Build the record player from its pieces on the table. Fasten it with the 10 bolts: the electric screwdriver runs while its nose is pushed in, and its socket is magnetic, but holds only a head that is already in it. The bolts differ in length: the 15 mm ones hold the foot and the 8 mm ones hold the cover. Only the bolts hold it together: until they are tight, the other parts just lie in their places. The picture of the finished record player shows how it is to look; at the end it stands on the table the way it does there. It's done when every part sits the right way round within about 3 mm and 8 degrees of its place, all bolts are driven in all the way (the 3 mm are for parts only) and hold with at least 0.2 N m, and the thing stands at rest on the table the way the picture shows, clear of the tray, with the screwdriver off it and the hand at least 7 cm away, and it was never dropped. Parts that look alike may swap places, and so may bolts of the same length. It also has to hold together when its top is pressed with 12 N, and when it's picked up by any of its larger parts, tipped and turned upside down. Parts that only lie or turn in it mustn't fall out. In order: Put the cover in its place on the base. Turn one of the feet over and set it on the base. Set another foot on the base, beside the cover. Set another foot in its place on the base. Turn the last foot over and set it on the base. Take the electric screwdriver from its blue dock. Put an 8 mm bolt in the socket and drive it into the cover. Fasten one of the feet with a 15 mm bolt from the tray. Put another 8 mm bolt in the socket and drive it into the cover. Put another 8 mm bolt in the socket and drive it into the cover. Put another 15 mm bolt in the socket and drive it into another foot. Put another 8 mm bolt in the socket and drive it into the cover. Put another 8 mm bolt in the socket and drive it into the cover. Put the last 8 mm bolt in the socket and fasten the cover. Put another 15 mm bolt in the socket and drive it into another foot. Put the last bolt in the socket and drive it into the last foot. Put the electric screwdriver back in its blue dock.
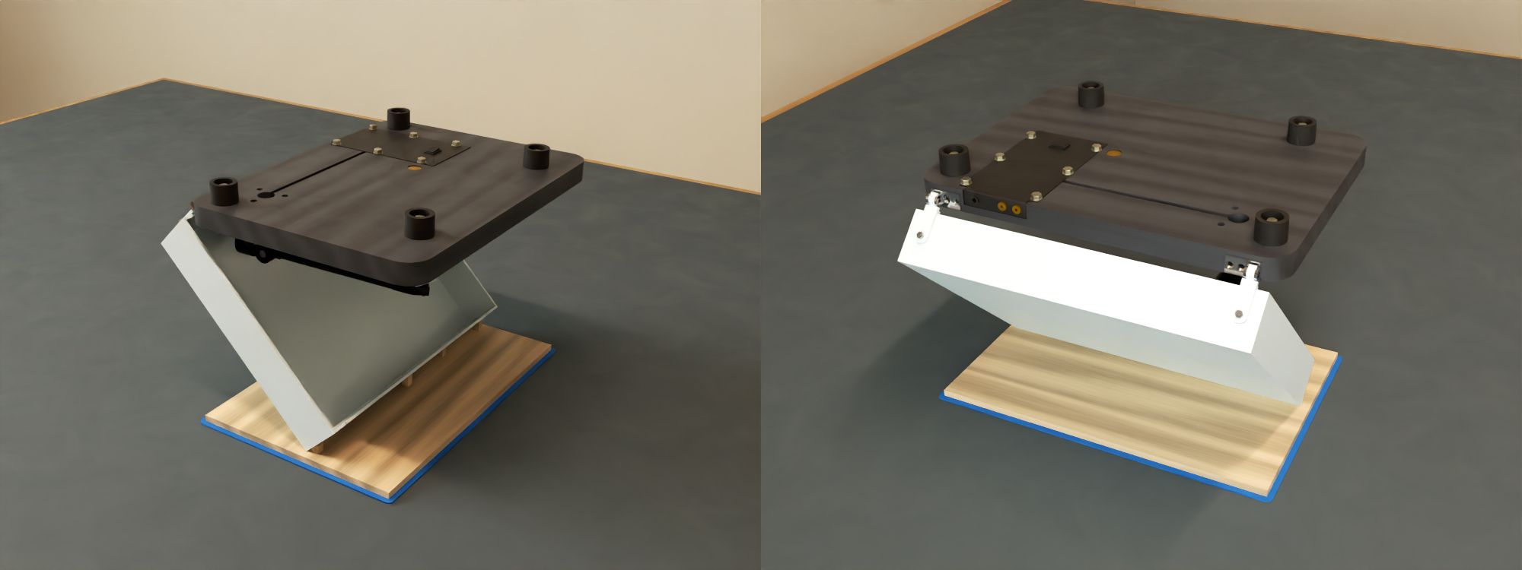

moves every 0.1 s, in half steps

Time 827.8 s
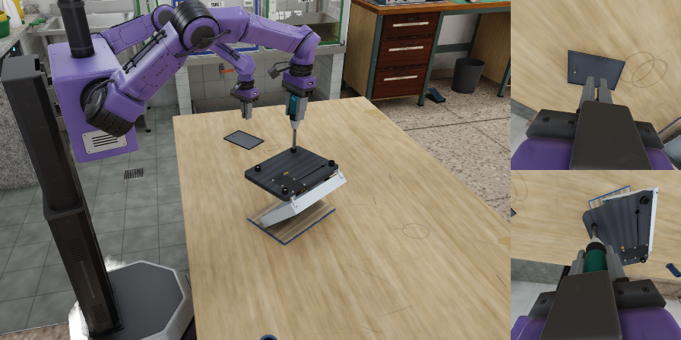C533 R530635526493600495559500419035e467558484 L489683628501600499575499434010e422583616

R498500501
hold
hold
R499500498
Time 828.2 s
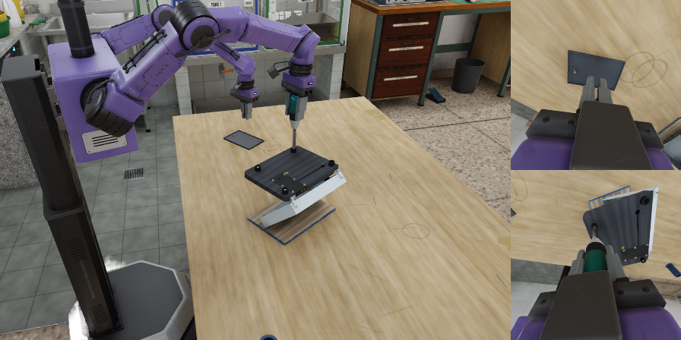C533 R529635526493600494559500419035e466557484 L489683628501600499575499434010e422583616

hold
hold
hold
hold
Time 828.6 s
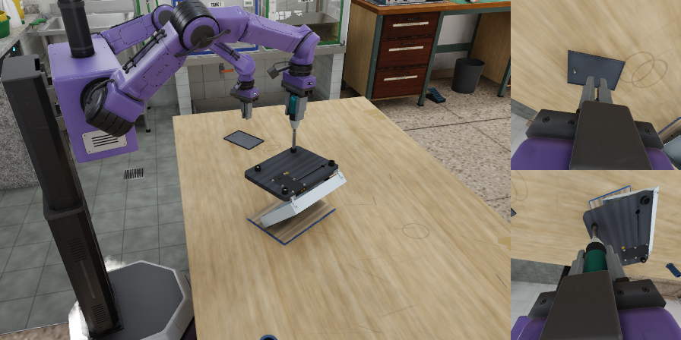C533 R529635526493600495559500419035e466557484 L489683628501600499575499434010e422583616

hold
hold
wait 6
R500504500
R500506500
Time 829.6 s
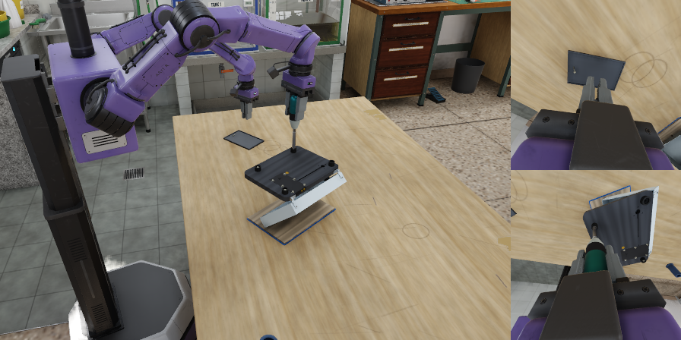C533 R529635526493600495559500419035e466557484 L489683628501600499575499434010e422583616

R499508498
hold
hold
R502508499
hold
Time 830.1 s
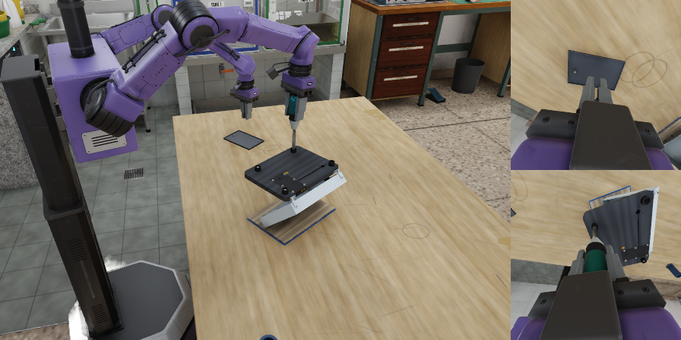C533 R529635526493600495559500419035e466557484 L489683628501600499575499434010e422583616

hold
R500508500
hold
R500510500
